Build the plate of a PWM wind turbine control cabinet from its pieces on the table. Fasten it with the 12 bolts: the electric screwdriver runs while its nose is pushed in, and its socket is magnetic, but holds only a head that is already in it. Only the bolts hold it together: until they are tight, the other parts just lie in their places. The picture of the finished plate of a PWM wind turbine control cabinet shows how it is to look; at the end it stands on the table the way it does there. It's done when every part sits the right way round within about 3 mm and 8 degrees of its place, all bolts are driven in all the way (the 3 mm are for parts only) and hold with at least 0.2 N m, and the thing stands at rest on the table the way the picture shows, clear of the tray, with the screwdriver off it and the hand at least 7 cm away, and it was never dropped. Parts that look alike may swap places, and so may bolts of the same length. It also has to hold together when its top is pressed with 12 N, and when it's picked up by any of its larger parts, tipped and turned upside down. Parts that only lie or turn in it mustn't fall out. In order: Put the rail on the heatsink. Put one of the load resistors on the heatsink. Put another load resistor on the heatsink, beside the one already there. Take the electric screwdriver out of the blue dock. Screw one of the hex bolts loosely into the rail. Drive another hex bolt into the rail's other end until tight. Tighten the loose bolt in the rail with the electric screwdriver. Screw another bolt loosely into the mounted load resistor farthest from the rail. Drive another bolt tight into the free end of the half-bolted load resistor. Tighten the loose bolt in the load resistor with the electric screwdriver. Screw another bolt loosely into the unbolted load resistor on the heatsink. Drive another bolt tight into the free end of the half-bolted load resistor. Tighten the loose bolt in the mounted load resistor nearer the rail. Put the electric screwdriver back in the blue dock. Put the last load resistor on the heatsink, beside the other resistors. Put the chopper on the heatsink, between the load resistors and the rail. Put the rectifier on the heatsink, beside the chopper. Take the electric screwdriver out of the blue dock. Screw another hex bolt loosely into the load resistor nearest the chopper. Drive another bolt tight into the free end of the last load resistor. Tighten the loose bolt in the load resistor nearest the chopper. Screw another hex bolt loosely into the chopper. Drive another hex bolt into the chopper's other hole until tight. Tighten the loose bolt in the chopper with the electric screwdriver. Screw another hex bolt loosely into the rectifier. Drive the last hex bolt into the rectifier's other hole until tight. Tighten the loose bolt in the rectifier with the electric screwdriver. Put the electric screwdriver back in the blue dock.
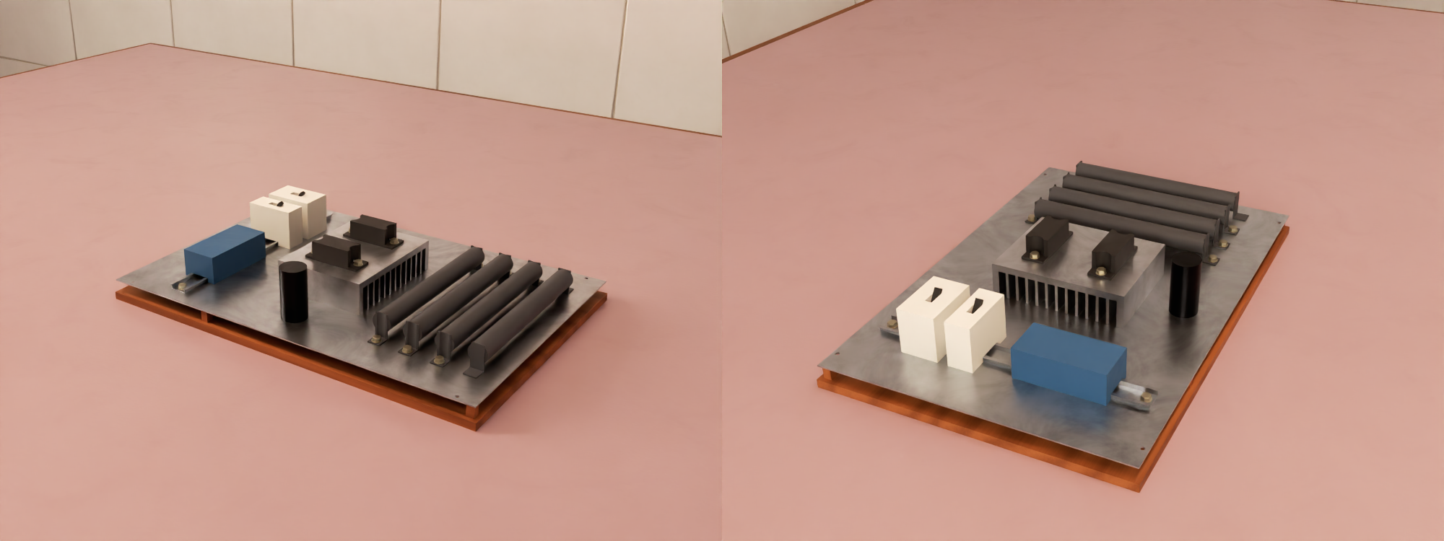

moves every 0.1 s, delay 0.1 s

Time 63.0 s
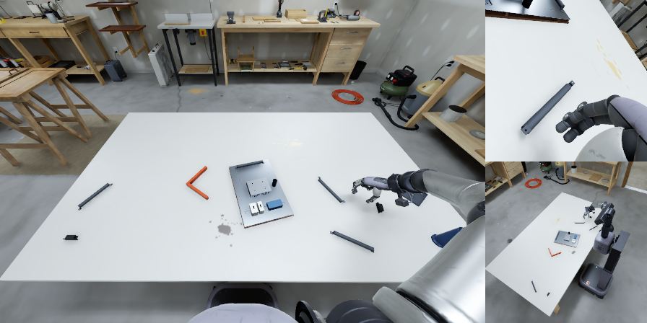C550 R619652331497599486444510582040t512512605i520566605m505565605r491534555e600565270 E500550

R485502507496476494500
R485502507496476493500
R485503506497476493500
R484503506497476493500
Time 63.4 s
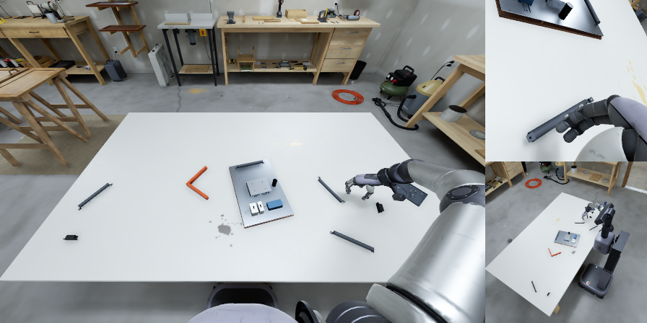C550 R615653334508598482425518564040t512512605i520566605m505565605r491534555e596567277 E500550

R484503506497476494500
R484502506497476494500
R485502506498476493500
R485502505500476493500
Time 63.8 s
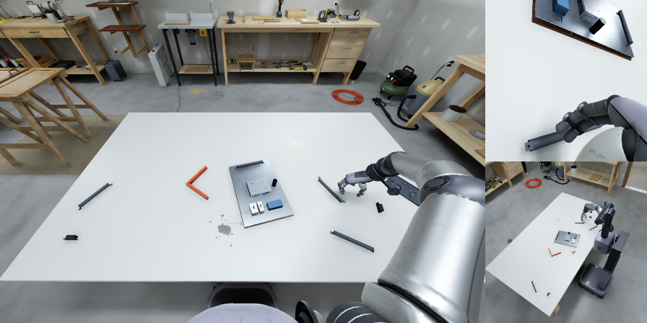C550 R611654336520596482413525542040t512512605i520566605m505565605r491534555e592568283 E500550

R485503505501476493500
R485503505502476493500
R485503504503476493500
R485503504503476493500
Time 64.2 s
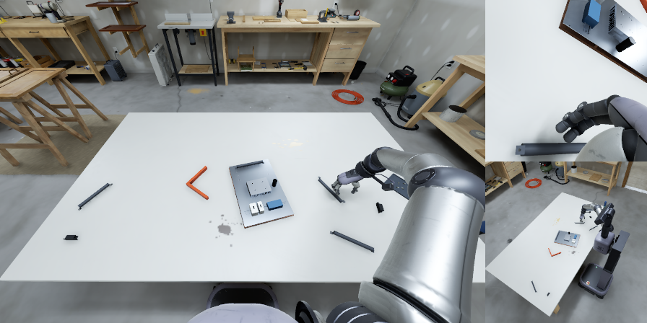C550 R607655338531595490407532518040t512512605i520566605m505565605r491534555e588567286 E500550

R486503503503476494500
R486502504503476494500
R486502504503476494500
R485502505503476493500
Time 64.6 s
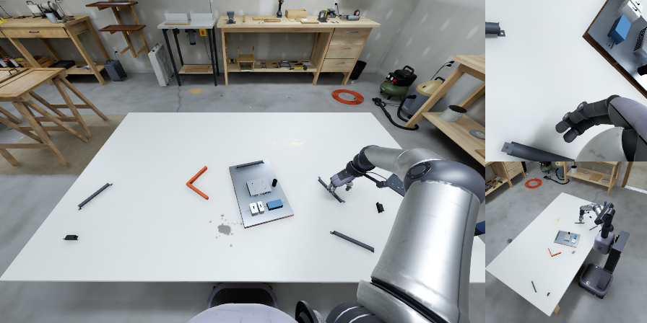C550 R603656340538592502408539494040t512512605i520566605m505565605r491534555e585565288 E500550

R485502505503476493500
R486502504503476493500
R487502504503477494500
R489502502503481495500
